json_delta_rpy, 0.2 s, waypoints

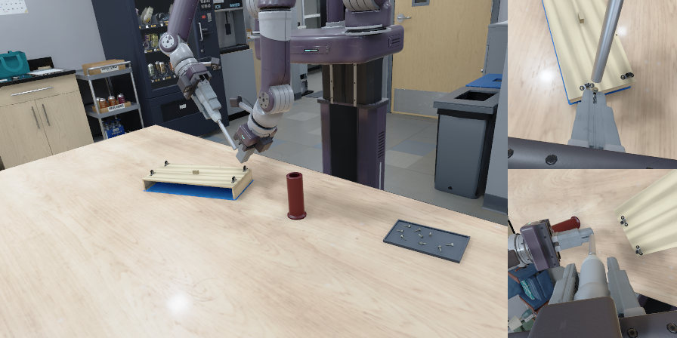R 433 -56 239, 0 65 -76, 0 -76 -65, 35. L 432 54 125, 0 -64 -76, -100 0 0, 2. Base. Camera 1031 804 487, -59 -70 -39, -73 67 -10

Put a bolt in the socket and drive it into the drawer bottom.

{"right": {"position": {"x": -1.2, "y": 2.3, "z": -4.1}, "grip": 0.00}, "left": {"position": {"x": -0.1, "y": 0.0, "z": 0.1}, "grip": 0.00}, "base": {"forward": 0.0, "left": 0.1, "turn_left": 0.0}}
